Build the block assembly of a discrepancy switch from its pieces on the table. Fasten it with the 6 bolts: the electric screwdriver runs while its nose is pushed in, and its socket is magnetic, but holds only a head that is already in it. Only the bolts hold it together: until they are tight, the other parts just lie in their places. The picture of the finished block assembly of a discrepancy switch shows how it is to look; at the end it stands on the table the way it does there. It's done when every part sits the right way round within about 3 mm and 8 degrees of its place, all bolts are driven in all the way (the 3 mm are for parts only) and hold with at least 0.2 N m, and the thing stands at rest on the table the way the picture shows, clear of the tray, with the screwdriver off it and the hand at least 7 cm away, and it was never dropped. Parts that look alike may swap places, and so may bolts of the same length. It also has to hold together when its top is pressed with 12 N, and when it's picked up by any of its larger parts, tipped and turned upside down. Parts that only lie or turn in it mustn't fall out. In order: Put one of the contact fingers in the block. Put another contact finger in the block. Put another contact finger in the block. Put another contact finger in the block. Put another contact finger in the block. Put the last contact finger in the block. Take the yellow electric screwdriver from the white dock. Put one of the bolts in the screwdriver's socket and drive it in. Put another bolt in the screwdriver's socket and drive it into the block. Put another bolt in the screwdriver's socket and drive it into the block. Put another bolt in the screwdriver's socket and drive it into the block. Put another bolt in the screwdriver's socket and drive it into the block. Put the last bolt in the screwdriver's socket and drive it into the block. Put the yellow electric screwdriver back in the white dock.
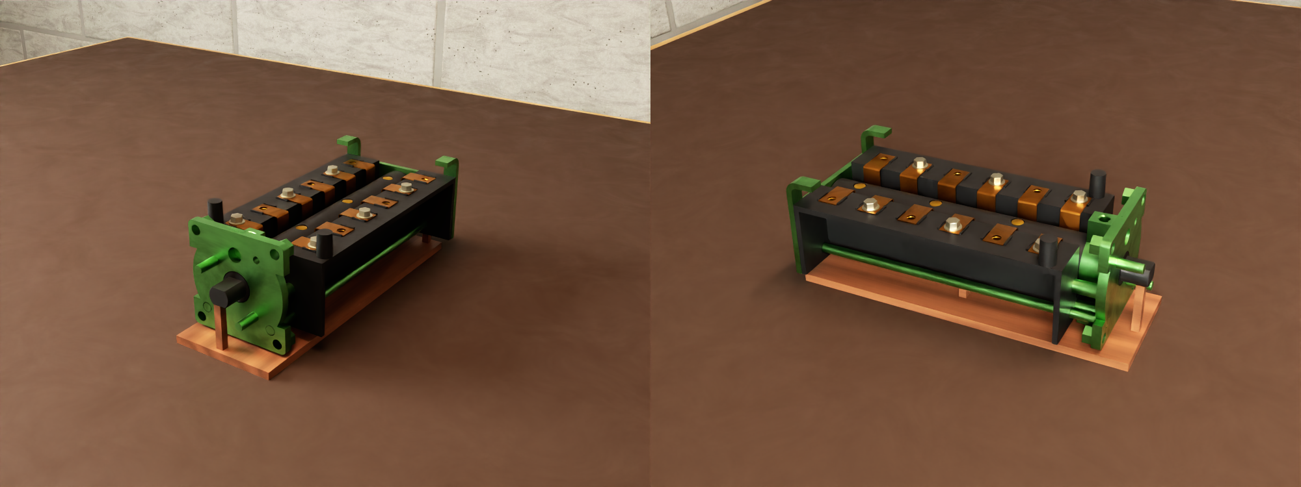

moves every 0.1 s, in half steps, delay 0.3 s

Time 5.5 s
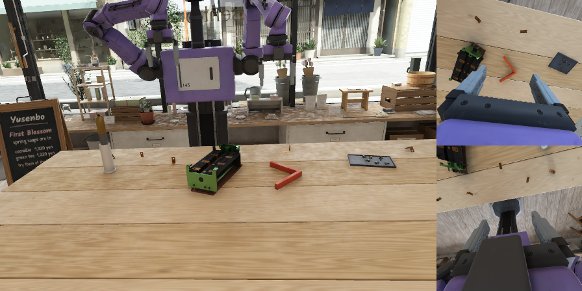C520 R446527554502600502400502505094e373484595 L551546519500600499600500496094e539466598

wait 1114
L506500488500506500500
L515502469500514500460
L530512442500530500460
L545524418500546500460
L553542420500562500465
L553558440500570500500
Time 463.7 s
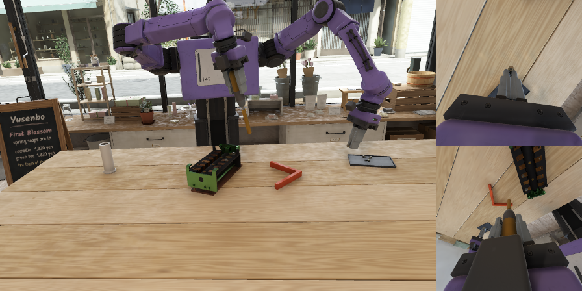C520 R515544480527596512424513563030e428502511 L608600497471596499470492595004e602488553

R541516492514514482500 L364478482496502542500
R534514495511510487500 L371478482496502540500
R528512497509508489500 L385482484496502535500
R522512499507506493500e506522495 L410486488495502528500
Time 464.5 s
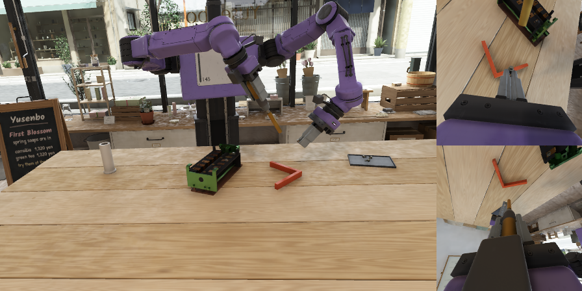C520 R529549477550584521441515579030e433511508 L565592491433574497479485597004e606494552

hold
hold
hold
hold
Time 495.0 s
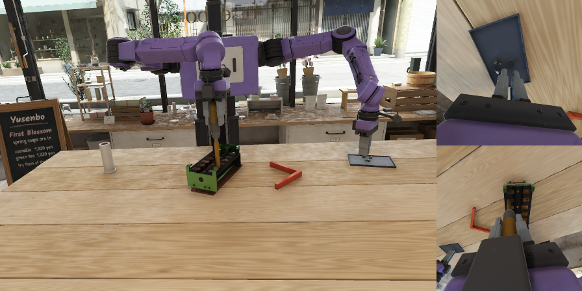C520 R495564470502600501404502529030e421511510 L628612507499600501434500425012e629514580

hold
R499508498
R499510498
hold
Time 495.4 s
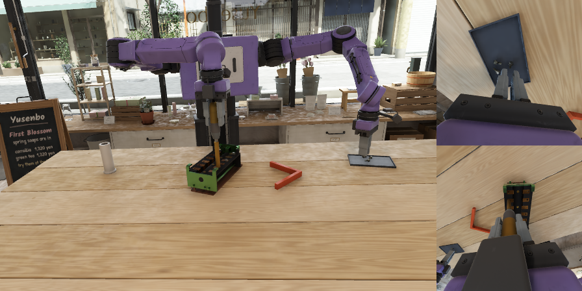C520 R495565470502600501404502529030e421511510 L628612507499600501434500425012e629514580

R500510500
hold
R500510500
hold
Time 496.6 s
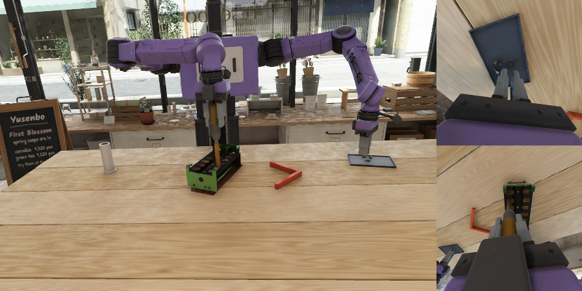C520 R495566470502600501404502529030e421512510 L628612507499600501434500425012e629514580

hold
hold
hold
hold
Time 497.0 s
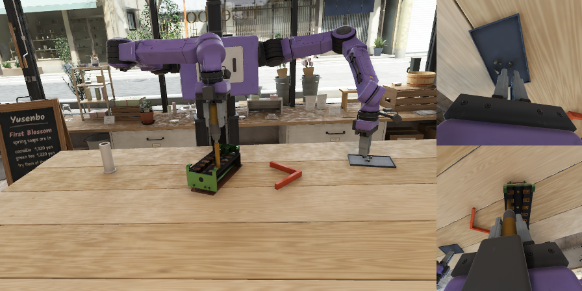C520 R495566470502600501404502529030e421512510 L628612507499600501434500425012e629514580

hold
hold
R499506498
R499500498
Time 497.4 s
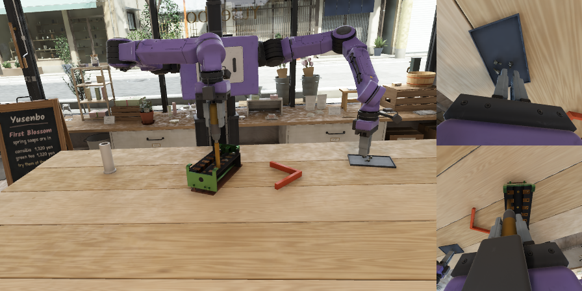C520 R495566470502600501404502529030e421512510 L628612507499600501434500425012e629514580

R499494498
R498492501
R498494501
R498490501
R498486501
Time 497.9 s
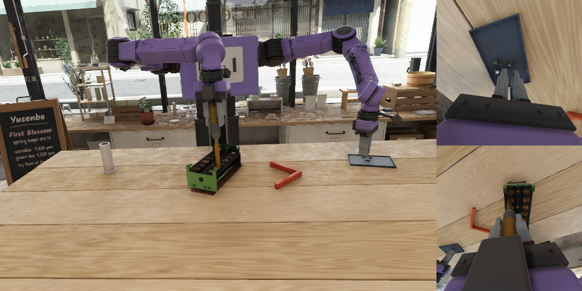C520 R495565470502600501404502529030e421511510 L628612507499600501434500425012e629514580

R498484501
R501482502e502498499
R501474502 Le502504503
R500464500
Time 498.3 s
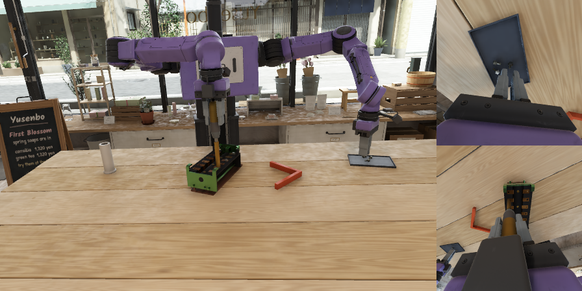C520 R495564470503600501404502529030e421510510 L628612507499600501434500425012e629514580

R498454501
R500452503
R500452503
R500462500
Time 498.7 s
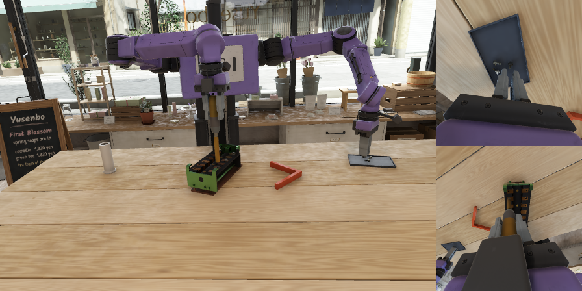C520 R495559470502600501404502529030e421509510 L628612507499600501434500425012e629515580

R499470498e504492505
R500482500 Le498500501
hold
hold
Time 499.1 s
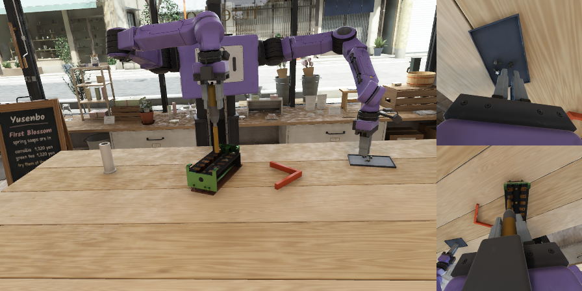C520 R495551470502600501404502529030e422504511 L628612507499600501434500425012e629515581

hold
hold
hold
hold
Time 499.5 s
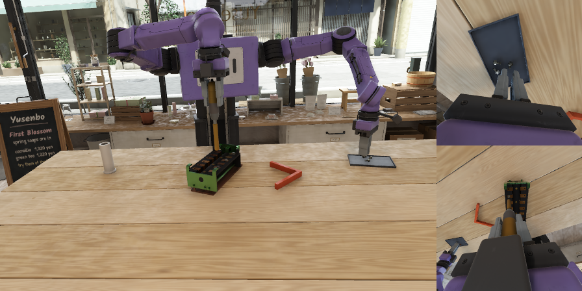C520 R495550470502600501404502529030e422504512 L628612507499600501434500425012e629515581

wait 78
L498502501
L498506501
L498510501
L500512500
L500514500
L501514502
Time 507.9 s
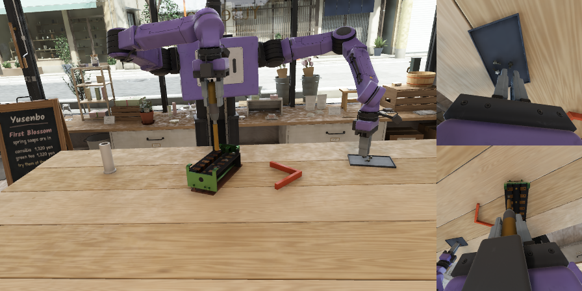C520 R495550470502600501404502529030e422504512 L628612507499600501434500425012e629515580

L501514502
L500512500
L500512500
L500512500
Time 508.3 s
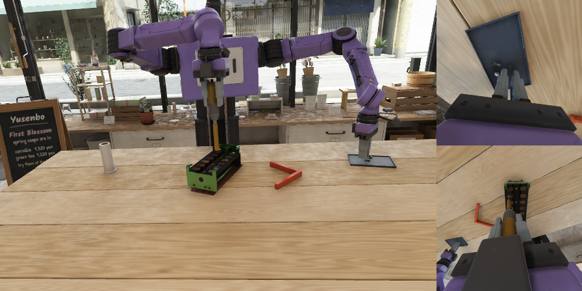C520 R495550470502600501404502529030e422504512 L628615507499600501434500425012e629515579

L500512500
L500510500
hold
hold
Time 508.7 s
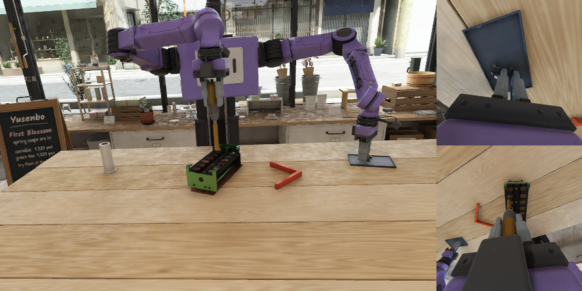C520 R495550470502600501404502529030e422504512 L628617507499600501434500425012e628516578

L498502501
hold
L498502501500502500497
hold
hold
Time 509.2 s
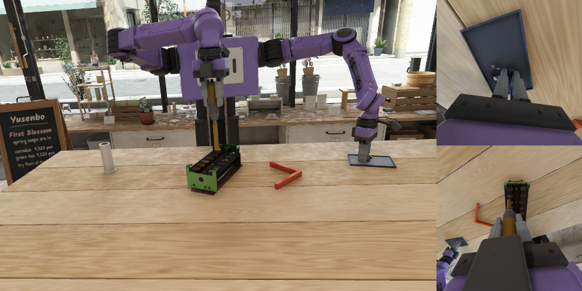C520 R495550470502600501404502529030e422504512 L628618507499600501434500425012e628516577

L501502502500500500497
hold
hold
hold
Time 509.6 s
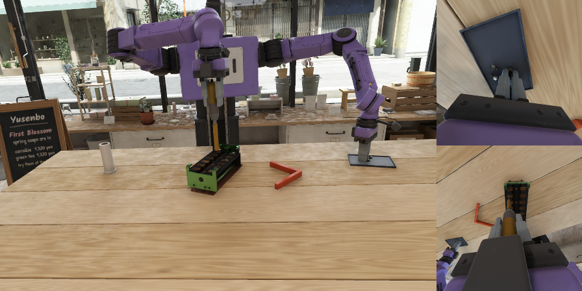C520 R495550470502600501404502529030e422504512 L628618507499600501434500425004e628516577

hold
L501502502500500500506
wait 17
R500494500 L498492501500500500490
R500488500 L498472501
R500482500500500497500 L482448496497510502500
R500474503501500494500 L455428488490524507500
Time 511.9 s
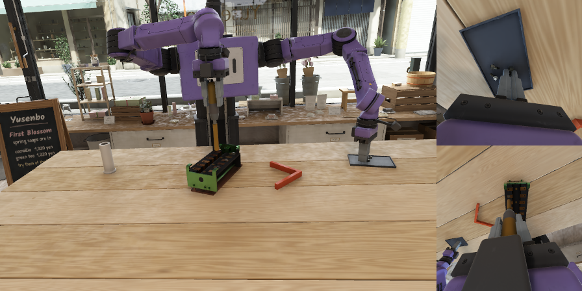C520 R495550470502600501404502529030e422504512 L628618507499600501434500425004e628516577

R500468503501500492500 L426422482485538511500
R500460503502500486500 L405424474481548511500
R500456503503500480500 L396434471478554511500
R500452503506500474500 L391440468474558511500
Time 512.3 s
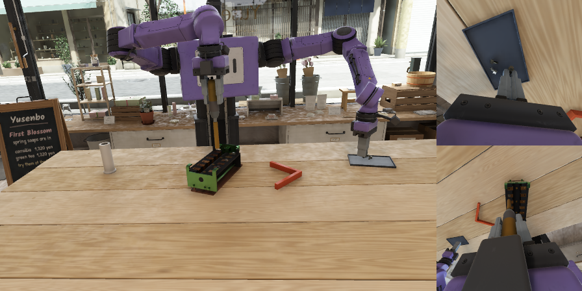C520 R495548470504600502404503529030e422503512 L625611506498600499430497429004e629515581

R500452503506500471500e466510505 L388444467471560508500
R502454503507500468500 L387446466469560508500e500502500
R505460504507500468500 L385450467466560505500
R505464504508500470500 L383454468466558505500
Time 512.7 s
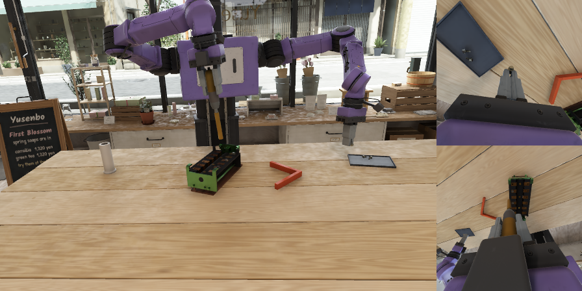C520 R495540470514599504405513529030e418502514 L608599501489599488412485455004e630514586

R505466504506500471500 L385452470464558501500
R505470504506500474500 L383452471463558500500
R505476504505502477500 L382454469459558498500
R505480504505500479500 L381456468458556496500
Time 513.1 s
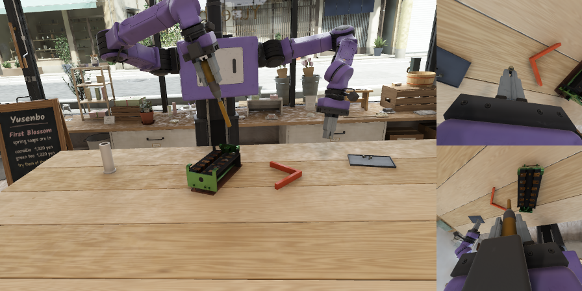C520 R495533471533594508409529530030e413505514 L587589496480595475403478494004e630513585

R505484504504500482500 L381458468457554494500e486486456
R504488502503500483500 L383458468454552491500
R505490504502500486500 L383458468453552489500
R504494502503500488500 L383460468452550488500
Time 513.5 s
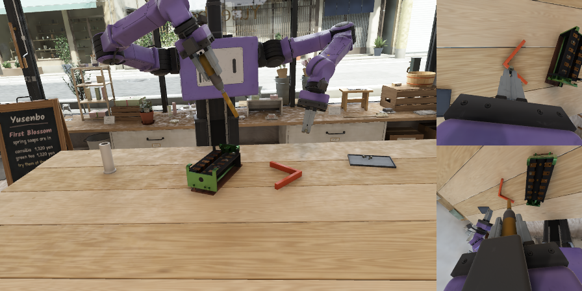C520 R496529471547588511415542532030e409507515 L566581490470588462407483533004e628509579

R504494502502500489500 L390462471455544488500e469486443
R506496501503500490500 L405466474460538489500
R507500503501500492500 L424472480467530492500
R508502504503500493500 L442478485474522491500
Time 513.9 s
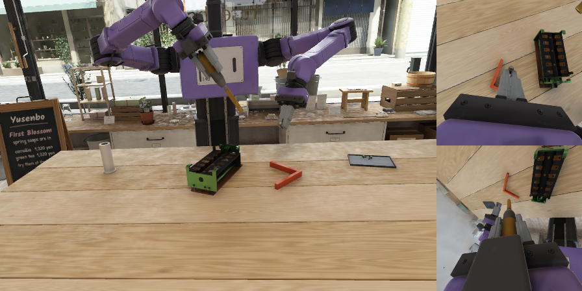C520 R497527472554583512419549532030e406509516 L546574485462578450422502562004e624506570

R508504504e499514498 L457484489481516494500
R507504503500500497500 L467488492485512496500
L478492494490508497500
hold
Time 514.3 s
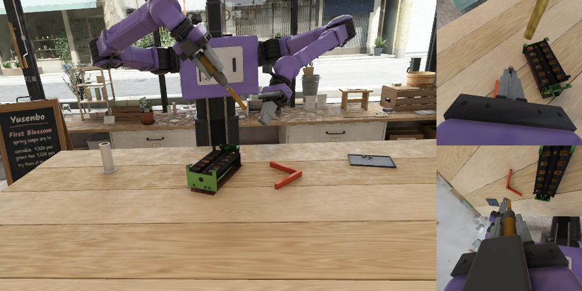C520 R498528472559580513422552533030e406510516 L531569481456569442437522574004e619504562

hold
hold
hold
hold
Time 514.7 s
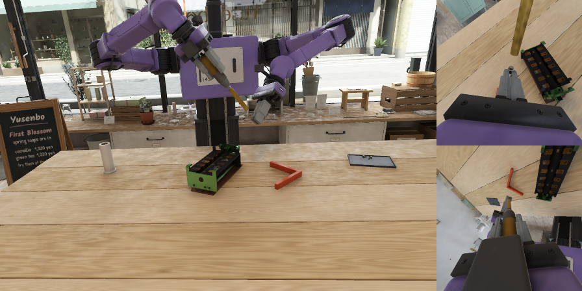C520 R499528472560579513422553533030e406512516 L526567479454566440442529576004e617504559

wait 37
R504506502
R508514501
R511520502502500499500
R510518500
R508514501
R507510503
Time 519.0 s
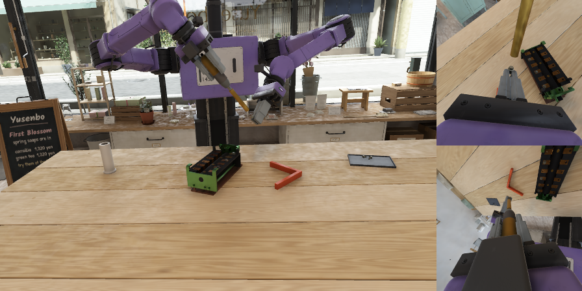C520 R500529472560579513422553533030e406512516 L527567479454566440442529576004e617504559

R507506503
R506504501
R503502500 L500498500
hold
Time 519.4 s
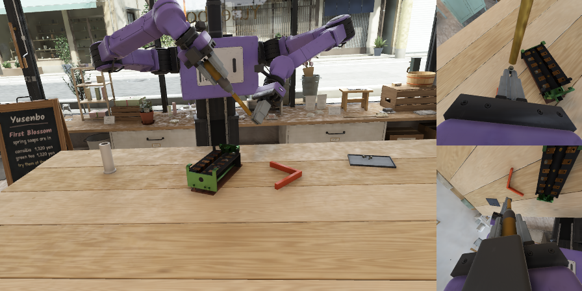C520 R501533472560579514422553534030e406513515 L527567479454566440442528576004e617504559

hold
hold
hold
hold
